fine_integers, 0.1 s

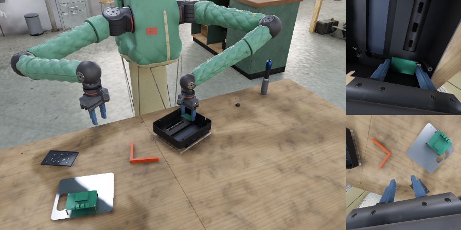R 732 -483 272, 0 0 -100, 58 -81 0, 40. L 578 -10 50, 0 0 -100, -94 -35 0, 68. Camera 1693 -548 913, -76 31 -57, 39 92 -2
73215,-48283,27191,-29871,-9574,-13,4007,57763,-1004,5029,25813,-17854,28,6794

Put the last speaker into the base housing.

73204,-48291,27196,-29871,-9573,-13,4007,57771,-1080,5897,25811,-17855,29,6794
